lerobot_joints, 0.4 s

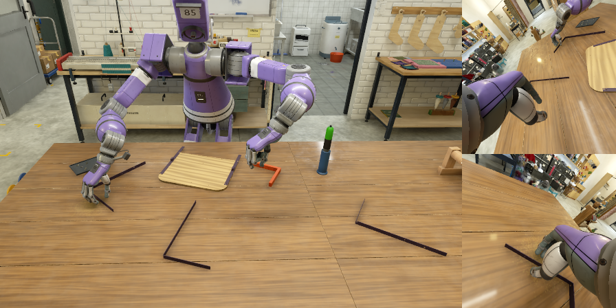R joints 68 33 -46 82 18 -74 67, 622 -248 784, 3 5 -100, 86 -51 0, 30, tips 15 25 125, 21 69 125, 4 70 126, -12 70 121. L joints 120 59 -95 69 123 -66 -58, 579 330 977, 0 0 -100, -51 86 0, 10, tips 15 -29 124, 16 -64 126, 7 -43 74, -10 -41 66. Torso joints 413. Base. Camera 1496 387 1547, -85 -14 -50, -17 99 2
{"right_j1.pos": 68.1, "right_j2.pos": 33.5, "right_j3.pos": -46.4, "right_j4.pos": 81.6, "right_j5.pos": 17.5, "right_j6.pos": -73.9, "right_j7.pos": 67.0, "right_grip.pos": 31, "right_thumb_x.pos": 14.7, "right_thumb_y.pos": 24.5, "right_thumb_z.pos": 124.6, "right_index_x.pos": 21.1, "right_index_y.pos": 69.1, "right_index_z.pos": 125.3, "right_middle_x.pos": 4.4, "right_middle_y.pos": 69.6, "right_middle_z.pos": 125.5, "right_ring_x.pos": -12.0, "right_ring_y.pos": 70.5, "right_ring_z.pos": 121.2, "left_j1.pos": 120.1, "left_j2.pos": 59.5, "left_j3.pos": -94.9, "left_j4.pos": 69.0, "left_j5.pos": 122.9, "left_j6.pos": -65.5, "left_j7.pos": -57.6, "left_grip.pos": 10, "left_thumb_x.pos": 15.1, "left_thumb_y.pos": -28.6, "left_thumb_z.pos": 124.2, "left_index_x.pos": 15.5, "left_index_y.pos": -64.0, "left_index_z.pos": 125.8, "left_middle_x.pos": 6.6, "left_middle_y.pos": -43.3, "left_middle_z.pos": 74.0, "left_ring_x.pos": -10.1, "left_ring_y.pos": -40.7, "left_ring_z.pos": 66.1, "t1.pos": 413.4, "forward.pos": 0.0, "left.pos": 0.0, "turn_left.pos": 0.0}

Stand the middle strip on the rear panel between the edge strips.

{"right_j1.pos": 67.6, "right_j2.pos": 33.1, "right_j3.pos": -46.6, "right_j4.pos": 80.6, "right_j5.pos": 16.8, "right_j6.pos": -72.7, "right_j7.pos": 67.3, "right_grip.pos": 27, "right_thumb_x.pos": 14.7, "right_thumb_y.pos": 27.6, "right_thumb_z.pos": 124.6, "right_index_x.pos": 21.1, "right_index_y.pos": 67.1, "right_index_z.pos": 125.3, "right_middle_x.pos": 4.4, "right_middle_y.pos": 66.6, "right_middle_z.pos": 125.5, "right_ring_x.pos": -12.0, "right_ring_y.pos": 69.5, "right_ring_z.pos": 121.2, "left_j1.pos": 120.1, "left_j2.pos": 59.4, "left_j3.pos": -94.9, "left_j4.pos": 69.0, "left_j5.pos": 122.9, "left_j6.pos": -65.5, "left_j7.pos": -57.7, "left_grip.pos": 11, "left_thumb_x.pos": 15.3, "left_thumb_y.pos": -28.9, "left_thumb_z.pos": 124.3, "left_index_x.pos": 15.4, "left_index_y.pos": -64.4, "left_index_z.pos": 125.9, "left_middle_x.pos": 6.3, "left_middle_y.pos": -43.3, "left_middle_z.pos": 74.0, "left_ring_x.pos": -10.0, "left_ring_y.pos": -40.7, "left_ring_z.pos": 66.2, "t1.pos": 413.5, "forward.pos": -0.1, "left.pos": 0.1, "turn_left.pos": 0.0}
